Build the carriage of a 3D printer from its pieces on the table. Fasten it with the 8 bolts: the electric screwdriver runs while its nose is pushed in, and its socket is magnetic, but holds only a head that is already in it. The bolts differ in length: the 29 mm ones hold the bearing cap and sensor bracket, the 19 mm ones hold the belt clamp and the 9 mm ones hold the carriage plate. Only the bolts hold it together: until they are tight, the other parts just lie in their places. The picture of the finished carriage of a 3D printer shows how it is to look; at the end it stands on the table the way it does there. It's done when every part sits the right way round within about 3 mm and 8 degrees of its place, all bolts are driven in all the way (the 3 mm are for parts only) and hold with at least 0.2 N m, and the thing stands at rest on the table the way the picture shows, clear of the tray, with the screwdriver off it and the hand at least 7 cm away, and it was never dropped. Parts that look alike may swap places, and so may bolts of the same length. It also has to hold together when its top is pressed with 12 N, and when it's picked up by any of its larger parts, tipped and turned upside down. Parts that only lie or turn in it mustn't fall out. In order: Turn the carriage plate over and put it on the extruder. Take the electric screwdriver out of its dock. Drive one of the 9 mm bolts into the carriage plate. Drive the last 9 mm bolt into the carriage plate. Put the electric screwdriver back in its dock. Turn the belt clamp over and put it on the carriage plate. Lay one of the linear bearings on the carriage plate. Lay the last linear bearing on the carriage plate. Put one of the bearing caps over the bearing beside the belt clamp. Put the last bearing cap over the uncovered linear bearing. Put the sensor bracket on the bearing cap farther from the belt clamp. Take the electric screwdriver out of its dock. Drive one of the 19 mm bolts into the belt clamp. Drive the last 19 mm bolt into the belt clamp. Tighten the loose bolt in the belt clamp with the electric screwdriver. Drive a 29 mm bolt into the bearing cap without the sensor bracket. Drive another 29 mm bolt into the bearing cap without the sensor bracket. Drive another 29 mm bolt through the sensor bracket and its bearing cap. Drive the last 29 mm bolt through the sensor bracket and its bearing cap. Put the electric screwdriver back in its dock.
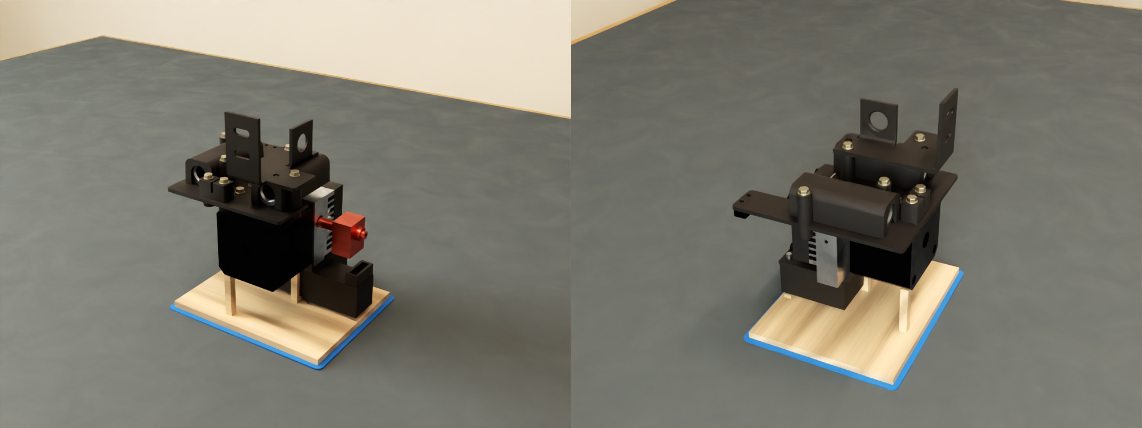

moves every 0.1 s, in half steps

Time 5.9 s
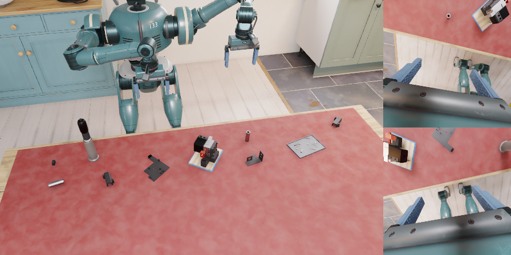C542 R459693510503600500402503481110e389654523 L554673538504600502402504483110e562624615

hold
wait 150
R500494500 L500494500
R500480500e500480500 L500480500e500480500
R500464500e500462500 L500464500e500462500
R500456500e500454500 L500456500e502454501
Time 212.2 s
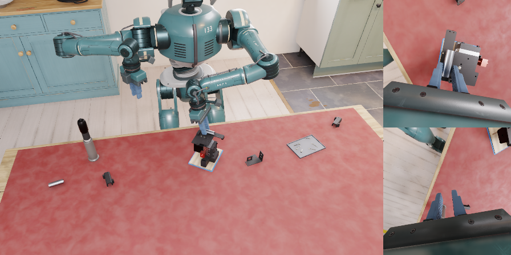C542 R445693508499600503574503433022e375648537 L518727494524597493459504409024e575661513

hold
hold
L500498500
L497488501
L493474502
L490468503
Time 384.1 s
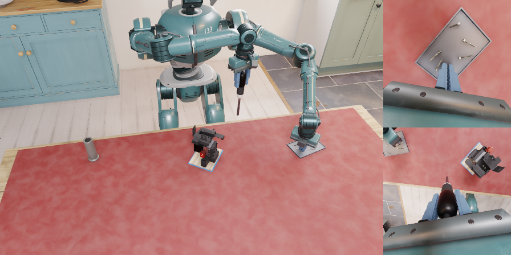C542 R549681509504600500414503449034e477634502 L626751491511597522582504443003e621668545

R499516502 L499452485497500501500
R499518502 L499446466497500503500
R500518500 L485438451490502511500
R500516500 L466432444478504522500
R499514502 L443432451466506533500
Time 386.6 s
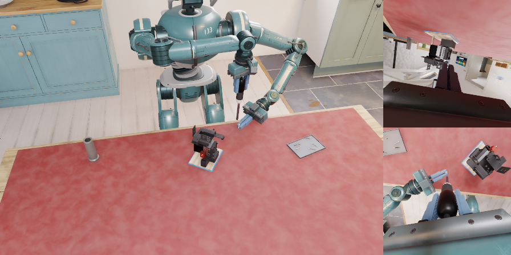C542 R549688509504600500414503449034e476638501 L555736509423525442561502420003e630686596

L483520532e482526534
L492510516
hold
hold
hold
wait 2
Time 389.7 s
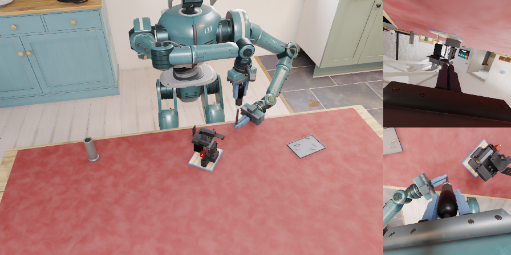C542 R549695509503600500414503449034e476641500 L553739511421512440560502420003e622699606

R500498500 L500500500503500497500e511486491
hold
hold
hold
hold
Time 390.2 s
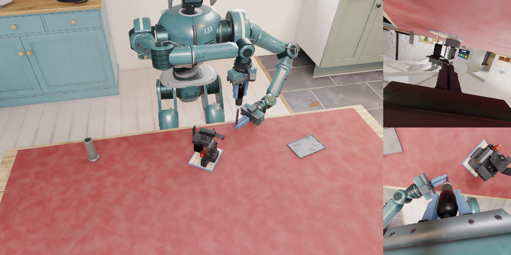C542 R549695509503600500414503449034e476641500 L553739512421514441560502420003e623697605

L500498500
R500504500 L498496499493500508500
R500512500 L499494497480500521500e447562532
R500516500 L501494498480498523500e437570536
L500496500489498513500
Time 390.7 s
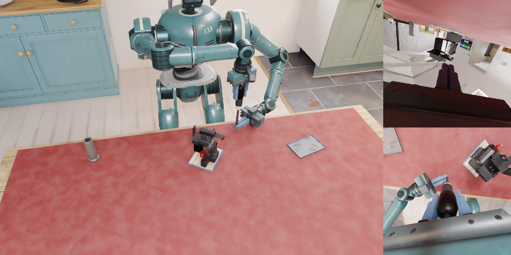C542 R549696509504600500414503449034e476642500 L553740511421499439561501421003e615706610

hold
hold
R500506500
hold
R501506503
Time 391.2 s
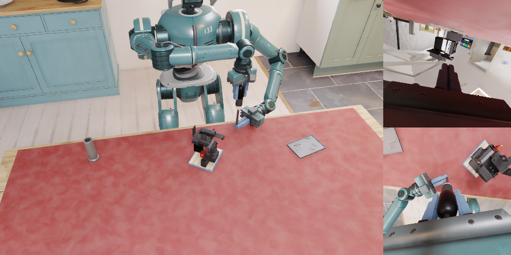C542 R549696509504600500414503449034e476642500 L553740511420499439561501420003e614707610

R500498500500500500500 L500500500500500500500
hold
R498502499
hold
hold
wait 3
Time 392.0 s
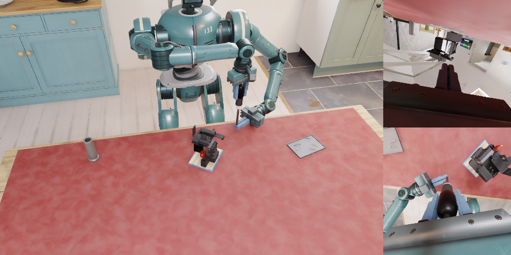C542 R549696509504600500414504449034e476642500 L553740511420499439561501420003e614707610

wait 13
R500500500
R500496500
R498494499 L500498500500500500508
hold
hold
hold
hold
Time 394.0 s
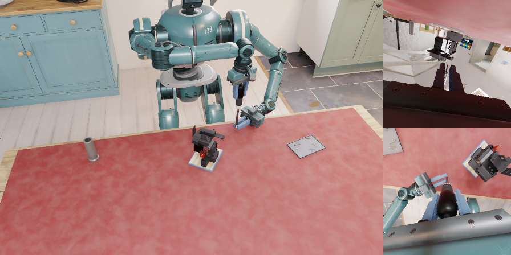C542 R549695509504600500414503449034e476641500 L553739511420499440560501420011e614707610

hold
R500496500 L504500506
R502490501 L518500517e495494521
R500480500 L535498527495502496500e492492535
R494466498 L554498533484506486500e489492538
R487456495 L564496530470510475500e485500533
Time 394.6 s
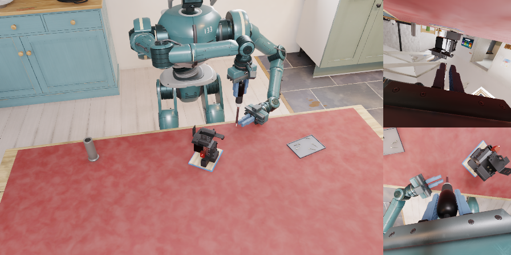C542 R549691508504600500414503449034e476640500 L560739516419500441559494419011e613706616

R478448490 L565494520458514462500e476514521
R468446487 L562494511448518455500
R461448485 L560494504445520452500
R458456481 L557494500445522452500
R456458481 L555496500445524452500
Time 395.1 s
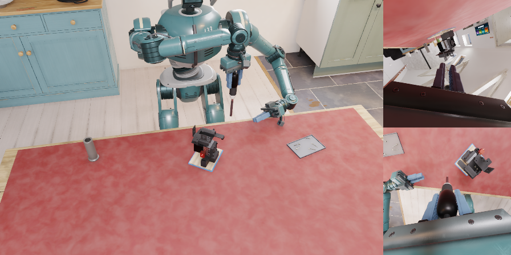C542 R540678505504600500414503449034e467633499 L578737518412510453532439428011e612707616

R454460480 L551496498445524452500
R452464479 L550496496445526452500
R450466479 L551498494447526452500
R448470478 L553500493446528454500
R448472478501500503500e452474505 L551502494448530455500
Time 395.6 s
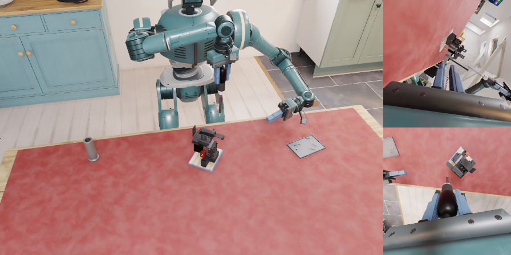C542 R527669499504600500414503449034e455630498 L593734515411529465483407467011e616706608

R446474477e448468510 L549502493449534453500
R445476477 L549502493450534453500
R442484478 L549502492450536453500
R442490478 L549502492450538453497e521476469
R448502480 L549504492455542453509
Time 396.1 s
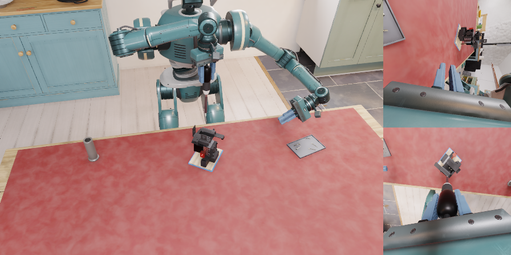C542 R512664493503600500414503449034e441627498 L605733513419552474442422523006e621702599

R458512481 L551504492457544453500
R472524488 L551506492461544455500
R485530495 L552506490461548453500
R494530498 L553508488465552454500
R498528499 L553510488469552455500
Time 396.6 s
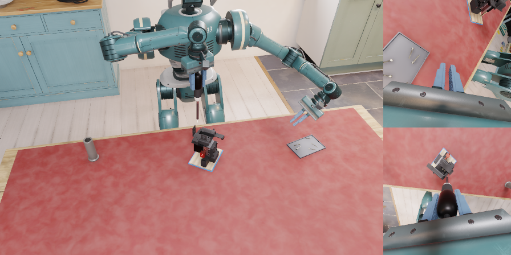C542 R505671490503600500414503449034e434631497 L617733510437576483440467572010e625697590

R500526500 L552512490473556457500
R499526502 L552512490477558456500
R501528503 L554514489481562456500
R502528501 L552522490486560459500
R500528500e498506499 L547536493491556465500
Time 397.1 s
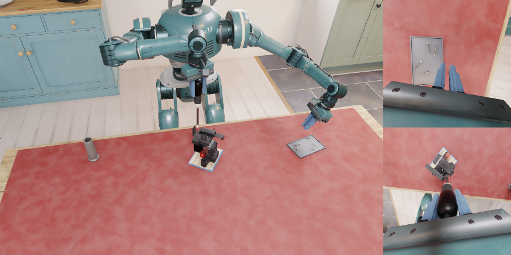C542 R505679490503600500414503449034e433635496 L629737508465593493482501598010e627692582

R500526500 L534544493496544473500
R500522500 L518544496499524485500
R500518500 L506536500
R500508500 L499522502
L500506500498500499500
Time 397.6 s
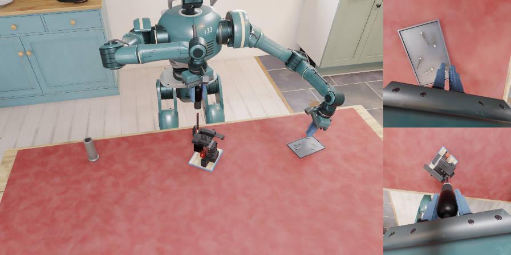C542 R505684490503600500414503449034e433637496 L634747508476597498504503600010e626694578

hold
hold
hold
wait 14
L500500500501502498505
L504504499500506494500
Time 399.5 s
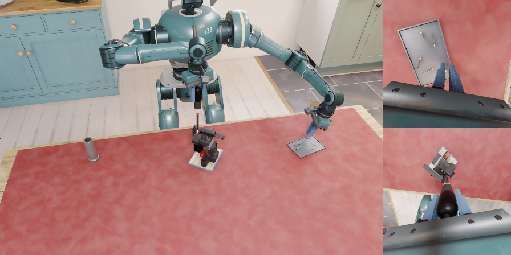C542 R505684490503600500414503449034e432637496 L634747508477597497505504600014e626694579

L508506501498510489500
L509506499496512486497
L509506499497514484500
L509506499498514487500
L511506499498512487500
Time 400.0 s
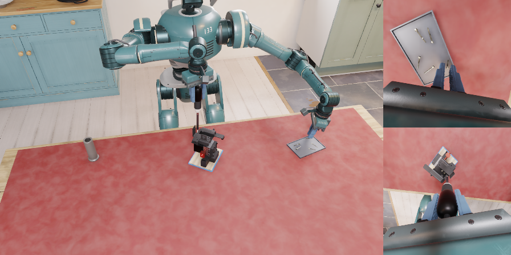C542 R505684490503600500414503449034e432637496 L636749508489599497517505598012e627694580

L511504499496512486500
L509504499496512486500
L509506499498512487500
L507508498499510489500
L504508499498506493500
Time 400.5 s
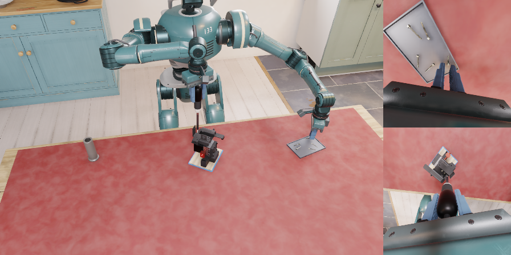C542 R505684490503600500414503449034e432637496 L638751508500600496528504596012e627693581

L500508500
L500510500
L500510500
L500506500
L500504500
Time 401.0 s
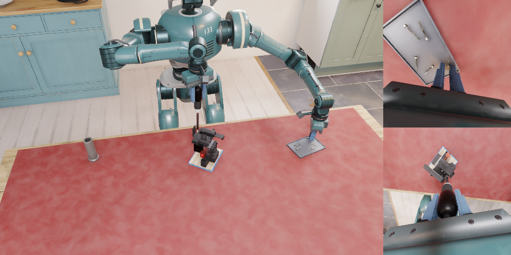C542 R505684490503600500414503449034e432637496 L638753508501600495528504596012e627694581

hold
L500502500
L500502500
L500504500
hold
hold
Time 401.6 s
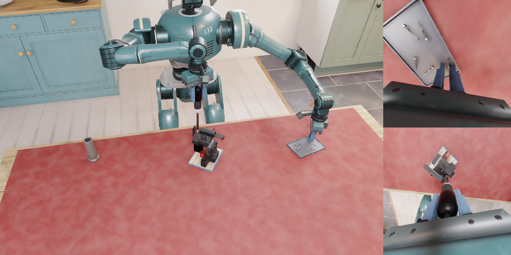C542 R505684490503600500414503449034e432637496 L638754508501600495528504596012e627694581

hold
hold
L500500500500500500497
hold
L500500500500500500497
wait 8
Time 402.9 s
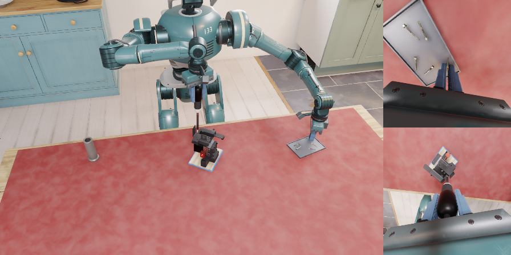C542 R505684490503600500414503449034e432637496 L638754508501600495528504596006e627694581

L504498495
L506498489
L506500487
L506500489
L503498492
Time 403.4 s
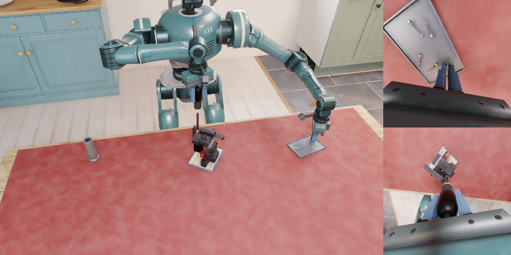C542 R505684490503600500414503449034e432637496 L639754505501600495528504596006e626695578

hold
hold
L500500500
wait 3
L500500500500500500505
hold
hold
